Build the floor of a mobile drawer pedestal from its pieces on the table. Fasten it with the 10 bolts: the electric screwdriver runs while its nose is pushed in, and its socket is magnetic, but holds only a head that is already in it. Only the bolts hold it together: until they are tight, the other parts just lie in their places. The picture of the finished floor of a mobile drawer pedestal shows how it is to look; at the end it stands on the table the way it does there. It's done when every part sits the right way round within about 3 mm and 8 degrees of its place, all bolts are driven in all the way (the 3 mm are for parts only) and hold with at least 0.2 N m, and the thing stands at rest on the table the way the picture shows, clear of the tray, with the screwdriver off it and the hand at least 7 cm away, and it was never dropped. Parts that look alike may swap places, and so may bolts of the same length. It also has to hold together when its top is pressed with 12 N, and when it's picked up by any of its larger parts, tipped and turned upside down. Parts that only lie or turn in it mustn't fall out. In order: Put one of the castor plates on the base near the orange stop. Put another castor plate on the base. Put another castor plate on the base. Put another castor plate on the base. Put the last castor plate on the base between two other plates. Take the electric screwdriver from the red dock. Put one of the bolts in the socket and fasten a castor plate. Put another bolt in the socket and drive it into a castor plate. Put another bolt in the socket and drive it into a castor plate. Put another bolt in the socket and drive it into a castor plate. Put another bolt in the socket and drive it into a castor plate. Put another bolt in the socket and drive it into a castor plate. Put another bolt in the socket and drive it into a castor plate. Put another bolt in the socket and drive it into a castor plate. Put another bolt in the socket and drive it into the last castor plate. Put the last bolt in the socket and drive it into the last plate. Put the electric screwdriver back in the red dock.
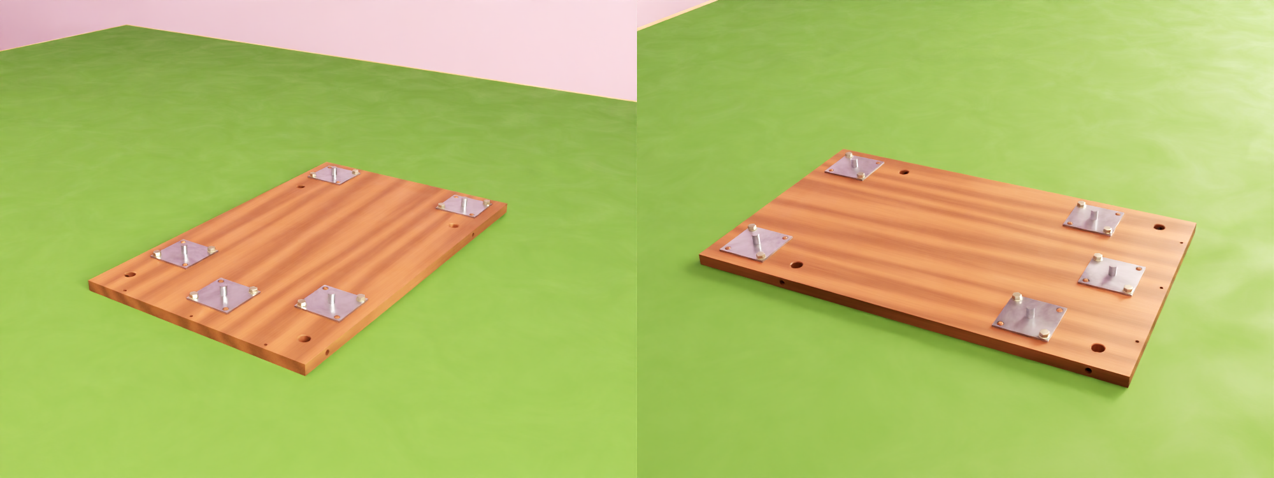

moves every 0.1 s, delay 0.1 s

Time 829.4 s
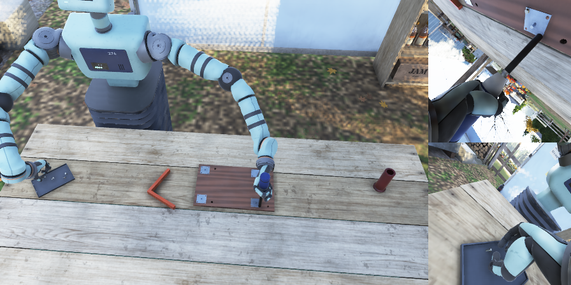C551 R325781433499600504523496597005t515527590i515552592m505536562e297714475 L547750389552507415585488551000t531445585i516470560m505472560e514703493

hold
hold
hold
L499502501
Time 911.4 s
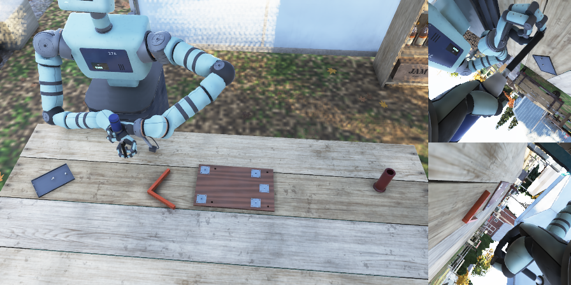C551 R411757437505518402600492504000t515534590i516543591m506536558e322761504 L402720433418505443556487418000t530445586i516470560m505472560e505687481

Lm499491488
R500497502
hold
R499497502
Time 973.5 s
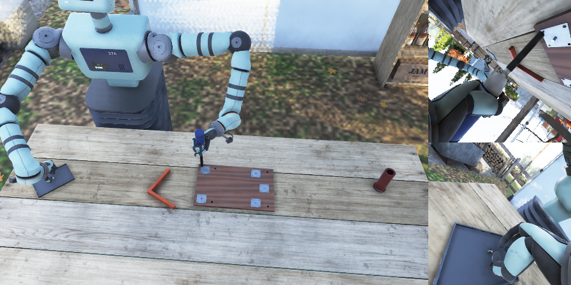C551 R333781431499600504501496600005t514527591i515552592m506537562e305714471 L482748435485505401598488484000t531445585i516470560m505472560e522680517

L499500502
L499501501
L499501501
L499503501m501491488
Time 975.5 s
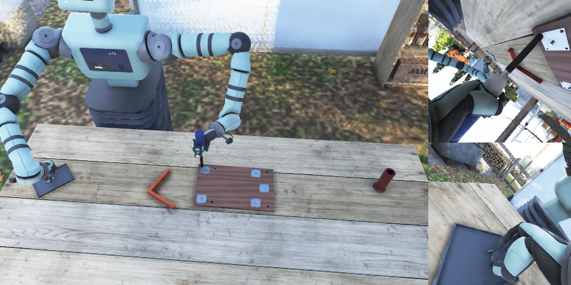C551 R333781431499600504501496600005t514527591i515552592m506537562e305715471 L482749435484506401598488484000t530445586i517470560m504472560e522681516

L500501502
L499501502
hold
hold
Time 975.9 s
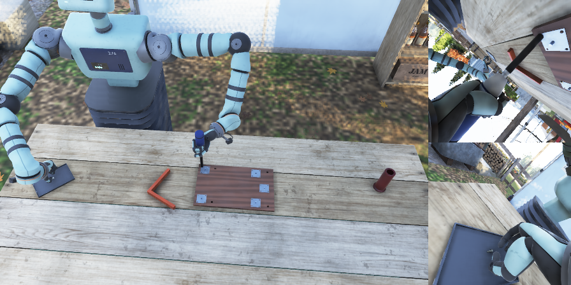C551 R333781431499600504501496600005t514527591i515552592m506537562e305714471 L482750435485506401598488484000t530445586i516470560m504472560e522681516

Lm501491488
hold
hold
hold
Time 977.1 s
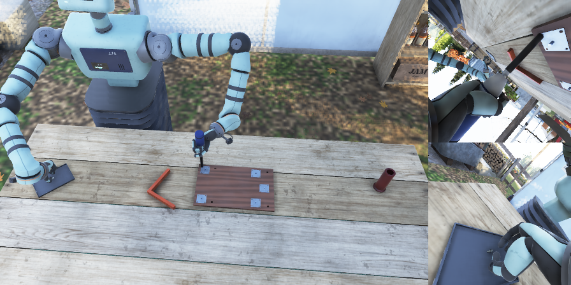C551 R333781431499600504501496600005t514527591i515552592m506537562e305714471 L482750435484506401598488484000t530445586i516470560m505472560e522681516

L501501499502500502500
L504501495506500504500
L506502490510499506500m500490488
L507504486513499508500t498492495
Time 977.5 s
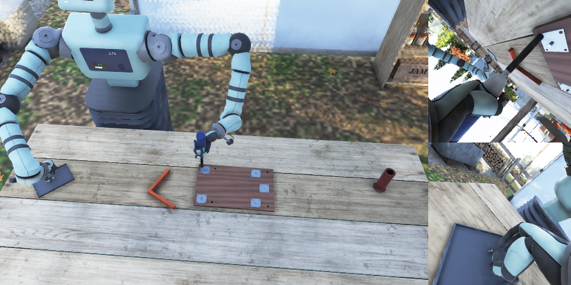C551 R333781431499600504501496600005t514527591i515552592m506537562e305714471 L483750433484512402598492483000t530445586i516470560m505472560e522681515

L508506485515500509500
L508507486516500509500
L506506489514499508500
L504503493510499506500
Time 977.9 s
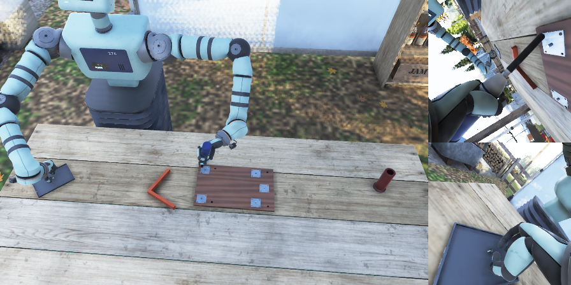C551 R333781431499600504501496600005t514527591i515552592m506537562e305714471 L487754426481533407598510484000t530445586i516470560m505472560e521685510

L500498499
L496492505498500499500
L493486513491500496500
L491482521486499493500
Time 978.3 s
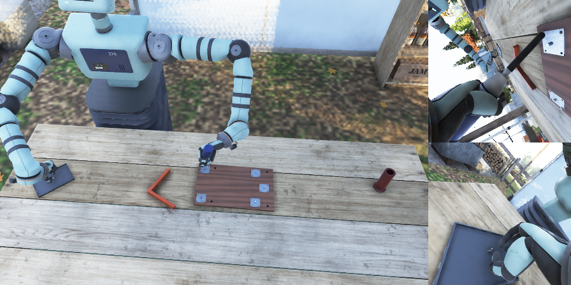C551 R333781431499600504501496600005t514527591i515552592m506537562e305714471 L487753426481532407598510483000t530445586i516470560m505472560e521685510

L490483524485499491500m499491488
L491486524485500491500t498491494
L493490520487501493500
L495493513491501495500
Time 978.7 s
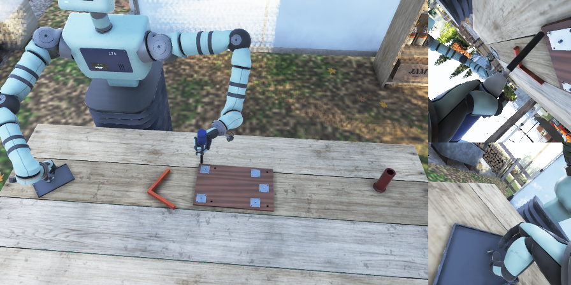C551 R333781431499600504501496600005t514527591i515552592m506537562e305714471 L483746436485512402598493484000t531445586i516470560m504472560e521679518

L496496507495500497500
hold
L499498502
Lm500491488
hold
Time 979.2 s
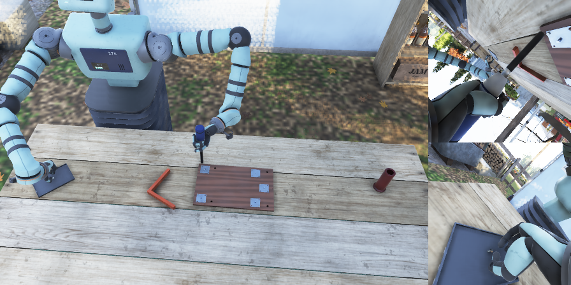C551 R333781431499600504501496600005t514527591i515552592m506537562e305714471 L483745438485505401598489485000t531445586i516470560m504472560e521677520

hold
hold
hold
hold
hold
hold
hold
hold
hold
hold
hold
hold
Lm500491487
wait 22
Lm501491488
hold
hold
hold
Li501493484
Lm499491487
hold
hold
hold
hold
hold
hold
hold
hold
hold
hold
hold
hold
hold
L498497501
L496492501
L493486501500501499500
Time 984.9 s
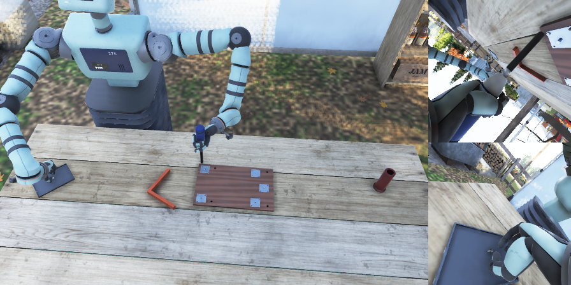C551 R333781431499600504501496600005t514527591i515552592m506537562e305714471 L482745438485505401598489485000t531445586i517470560m505472560e521677520

L486476500500503499500
L481467498500506500500
L474467498500509500500
L467472499500512500500
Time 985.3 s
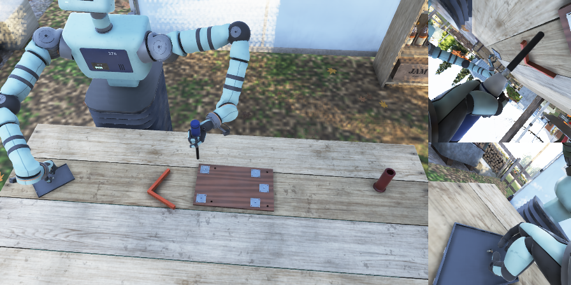C551 R333781431499600504501496600005t514527591i515552592m506537562e305714471 L477736437481505402597488480000t531445586i517470560m505472560e521673523

L461480498501514500500
L457487496501515500500
L455490496500515500500
L454492497500514500500
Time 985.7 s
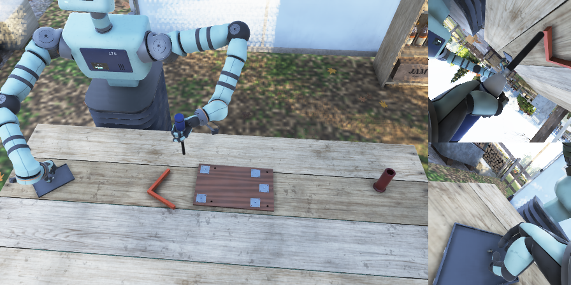C551 R333781431499600504501496600005t514527591i515552592m506537562e305714471 L460728436462505408591488461000t531445585i517470560m505472560e520674520

L454491497500514500500
R499499502500499500500t500499500i500501500 L454490497500515500500i501493483e495514469
R497501502500498500500 L454490497501515499500
R495504501500498500500 L454491497501514499500m500491488
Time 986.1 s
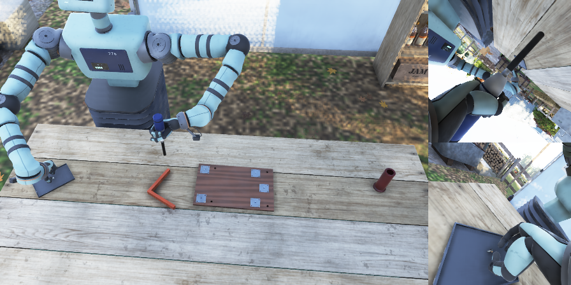C551 R333781431498600504500496600005t514527591i515552592m506537562e305715471 L439724435442505418581488442000t531445585i517470560m505472560e520680509

R496505501500498500500t500499500 L454492498500514500500
R498507502500498500500 L454493498500515500500
R499506502 L455493497500514500500
R500505502 L458492497501511499500e477504464
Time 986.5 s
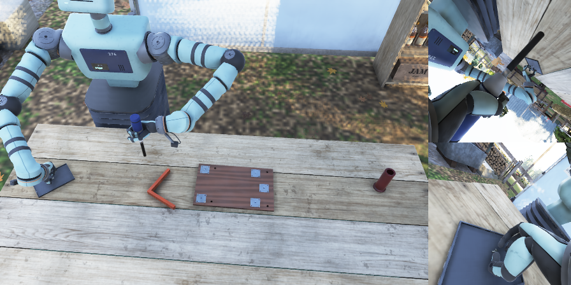C551 R332784431498600504497495600006t514526591i515553592m506537562e306717471 L418722434426505433566488426000t531445585i516470560m505472560e514686493

R500503502 L467492499501507499500
R499501502 L477493501500504500500
R499500502 L488496501
hold
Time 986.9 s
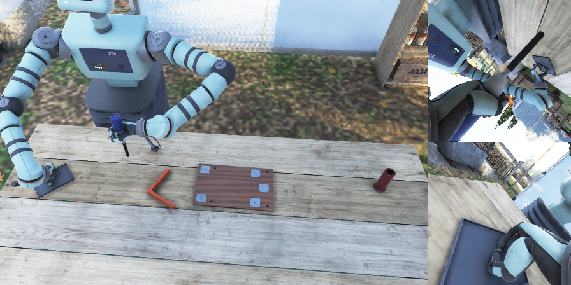C551 R332786431498600504497496600007t514526590i515552591m506537562e307718472 L403719433418505443556488418000t531445585i516470560m505472560e506687482

hold
Ri499501501 L500498501500500499500
L499498502
hold
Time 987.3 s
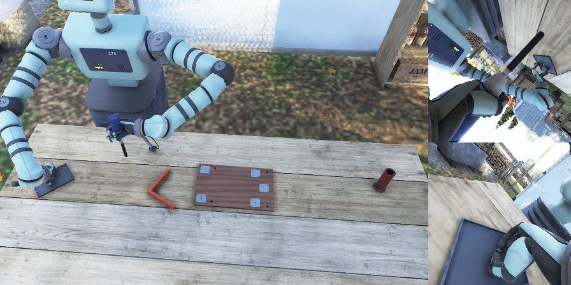C551 R332786431498600504497496600006t514526590i515552591m506537562e307718472 L403719433418505443556488418000t531445585i516470560m505472560e506687481

Rt500504500i500497501
Ri500496501
Rt500504500
Rt500503500i500495500
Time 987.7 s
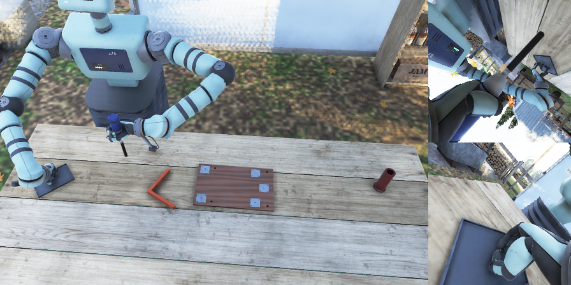C551 R332786431498600504497496600002t514529590i515550591m506537562e307718472 L403719433418505443556488418000t531445585i516470560m505472560e506687481

Ri500495500 Lt497492495
R499497501t500503500
Rt500503500i500496500
R500500502t500504500
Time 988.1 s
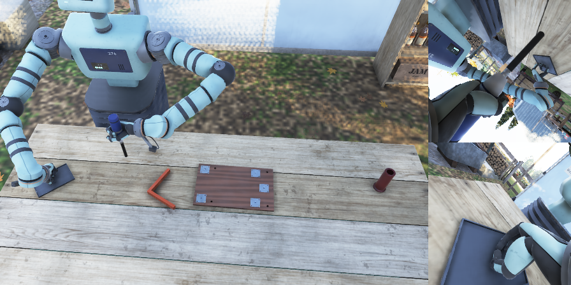C551 R332786431498600504497496600000t514532590i516545591m506537562e307718471 L403719433418505443556488418000t530445586i516470560m505472560e506687481

Rt500504500
Rt500501499
Ri500499499m500500498
hold
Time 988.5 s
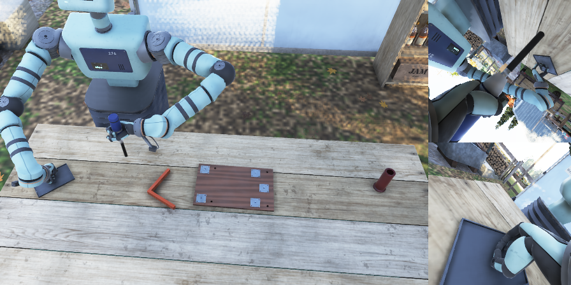C551 R332786431498600504497496600000t514533591i516544592m506537562e307718472 L403719433418505443556488418000t530445586i516470560m505472560e506687481

Rm500500497
hold
hold
hold
hold
hold
hold
Lt498492495
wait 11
Rm500500499
R499498502500500499500t501502499i501498499
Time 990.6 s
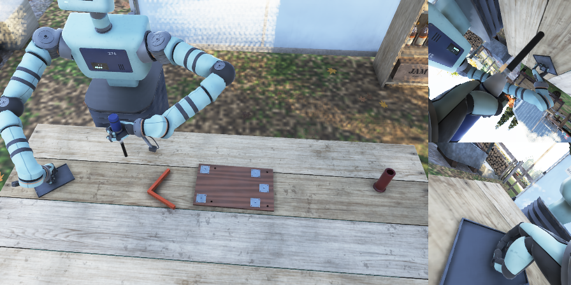C551 R332786431498600504497496600000t514533590i516544591m506537559e307718472 L403719433418505443556488418000t531445586i516470560m505472560e506687481

R499495502500500498500m500500498
R500491502500500496500
R501488501500500494500i500498499
R502485501500502492500m500500499
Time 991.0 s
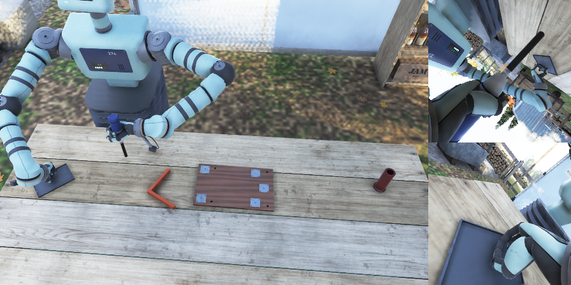C551 R333784432503600504497496600000t515533590i517544591m506537557e305717472 L402719433418505443556488418000t531445586i516470560m505472560e506687481

R504484501500505492500
R506483502500507492500
R509482502500510493500
R511484503500513495500
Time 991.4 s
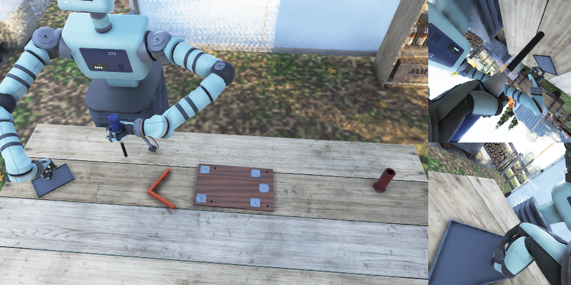C551 R335777432515599503505496600000t515533590i516544591m506537556e301715473 L403719433418505443556488418000t531445586i516470560m505472560e506687481

R513486503500515496500
R514489502500517498500
R515491502500518499500
R516492502500518499500 L500498501
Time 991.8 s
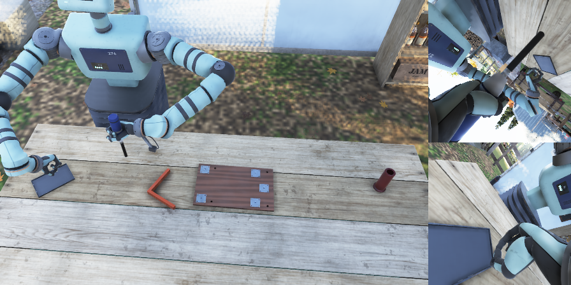C551 R341772432519598499529496596000t515533590i516544591m506537556e296713475 L402719433418505443556488418000t531445586i516470560m505472560e506687481

R517494502500518499500
R517496502500518500500
R518496502500518500500
R519496502499518499500
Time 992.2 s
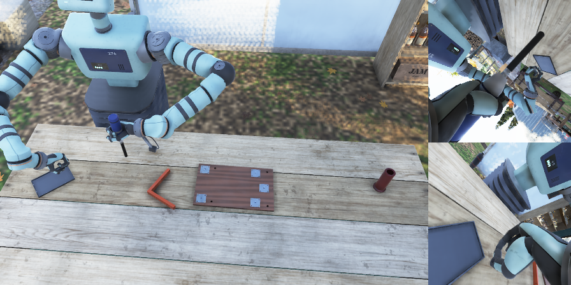C551 R348771433518598493554496584000t515533590i516544591m506537556e293714477 L403719433418505443556488418000t531445586i516470560m505472560e506687481

R519496502499518499500
R518496503499518499500i500498499e496500502
R517496503499517499500
R517496503498517498500
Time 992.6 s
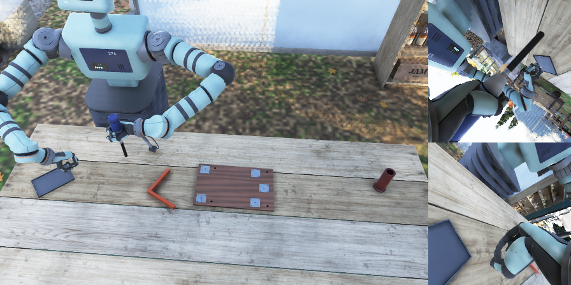C551 R357769434515598488576496565000t515533590i516543591m506537556e291715479 L403719433418505443556488418000t531445586i516470560m505472560e506687481

R517496503496517497500
R516496502494516497500
R514496502493515497500
R513497503493514496500
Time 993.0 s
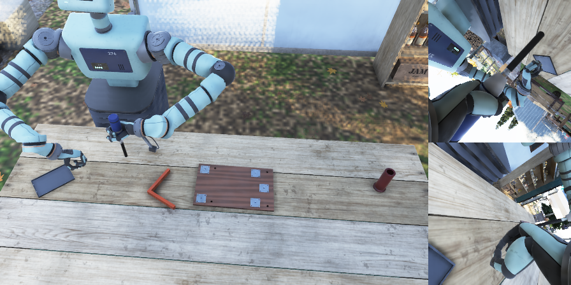C551 R364768435514596478590497544000t515533590i516543591m506537556e288715481 L403719433418505443556488418000t531445586i516470560m505472560e506687481

R512498503492513496500 Lt499492494
R511498503491511497500
R511497503491510497500
R511497504491510498500
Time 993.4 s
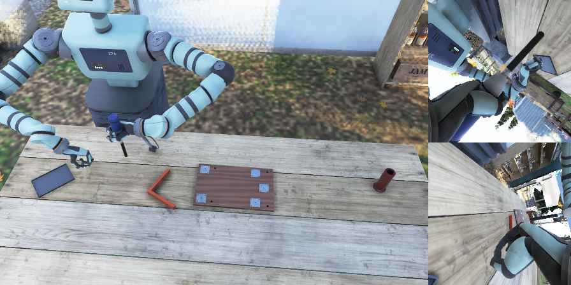C551 R370768435513592463596497527000t515533590i516543591m506537556e286717483 L403719433418505443556488418000t531445585i517470560m505472560e506687481

R510498504491509498500
R510498503491508498500
R511497502491508499500i501498499
R511498502490508499500t500501500
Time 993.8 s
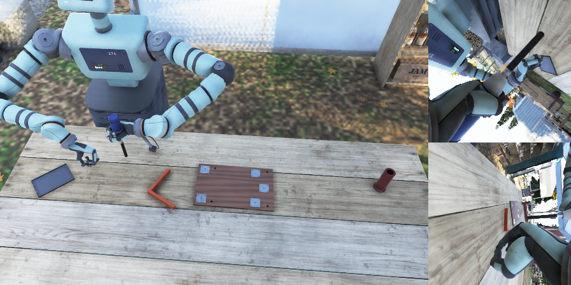C551 R374767436509586450599497514000t515533590i516543591m506537556e286720484 L403719433418505443556488418000t531445585i517470560m505472560e506687481

R512498502488507499500 Lt497492495
R514498502487507499500
R516498502486506499500i500498499
R516498503484504500500t500501500
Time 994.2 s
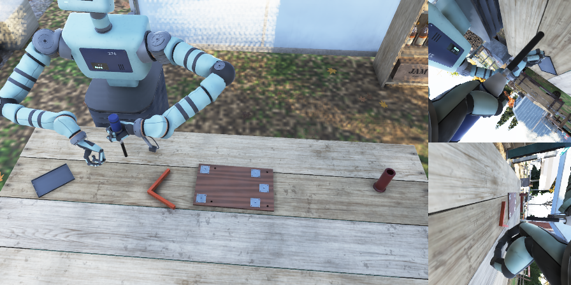C551 R382767436504574433600497502000t515533590i517543591m506537556e292734488 L403719433418505443556488418000t531445585i517470560m505472560e506687481

R517499505483503500500
R517498505483503500500t500502500i500498499
R517497505482502500500
R518498505482501501500e518521511
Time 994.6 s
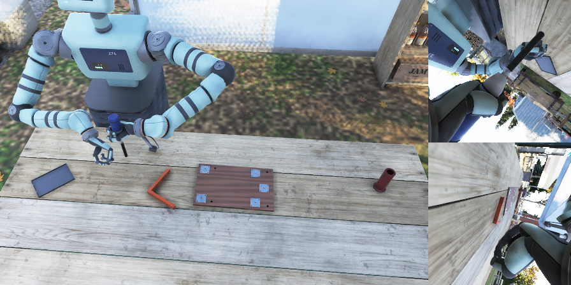C551 R388766436501557418600497499000t515534590i516542591m506537556e298744492 L403719433418505443556488418000t531445585i517470560m505472560e506687481

R519499504482501501500i500497498
R520499503483500501500t500502499
R521498502485500501500
R521496502487500501500
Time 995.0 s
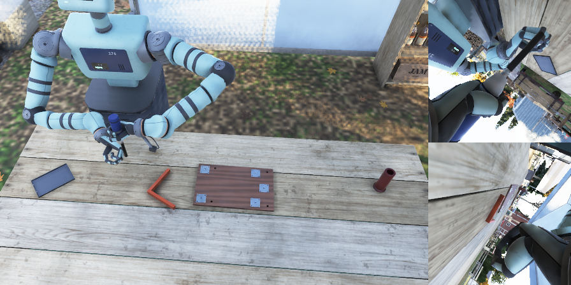C551 R397765436499535406600498499000t515534590i516542591m506537556e307753497 L403719433418505443556488418000t531445585i517470560m505472560e506687481

R520494502489500500500
R517493501492500500500
R513493501495500500500
R510493502497499500500i500498499
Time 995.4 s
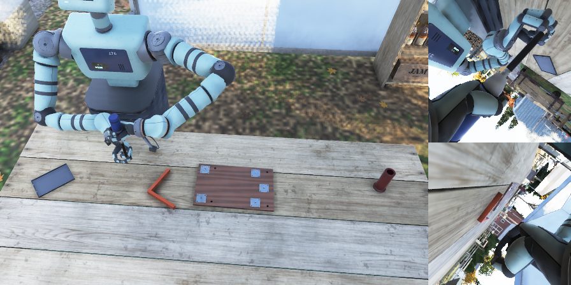C551 R406763436499521402600499499000t515534590i516542591m506537556e316757498 L403719433418505443556488418000t531445585i517470560m505472560e506687481

R507493502
R503493501
R500494501
hold
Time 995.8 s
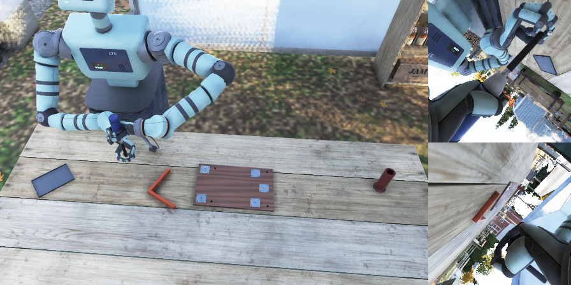C551 R409760436500519402600499499000t515534590i516542591m506537556e319757497 L403719433418505443556488418000t531445585i517470560m505472560e506687481

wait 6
Rm500500501
hold
Ri500499499
hold
Rm500500501
Ri500499500
hold
Rt500501500
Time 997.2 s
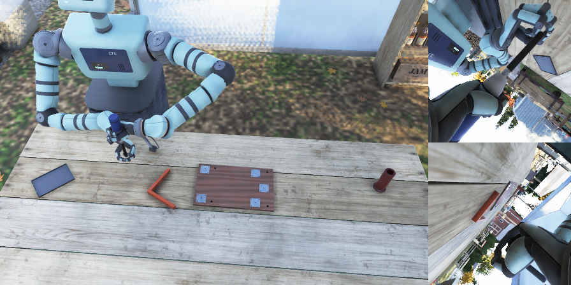C551 R409760436500519402600499499000t515534590i516542591m506537558e319756497 L403719433418505443556488418000t531445585i517470560m505472560e506687481

Lt497492495m499491487
hold
Ri500498499
hold
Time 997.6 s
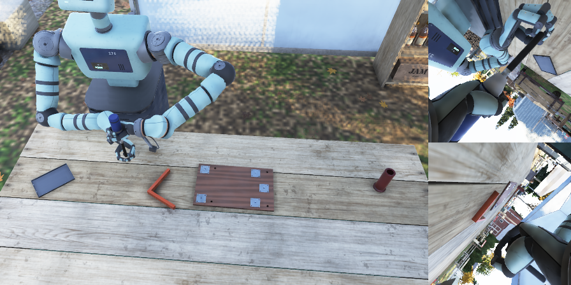C551 R409760436500519402600499499000t515534590i516542591m506537558e319756497 L403719433418505443556488418000t530445585i516470560m504472560e506687481

hold
hold
hold
Lm500491488
hold
hold
hold
Li502493484
hold
Lm501491487
hold
hold
Lt498492495
hold
hold
Li501493484m499491488
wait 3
